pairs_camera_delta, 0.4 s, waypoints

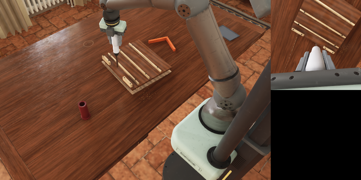R -94 -230 1100, 4 54 84, 95 23 -20, 34. Base. Camera 963, 0 -63 -77

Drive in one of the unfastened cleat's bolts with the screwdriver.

position x=-45 y=-48 z=+43 rotation rx=+0.3 ry=+0.3 rz=+0.4 grip=-10 | base forward=+0 left=+0 turn_left=+0.0
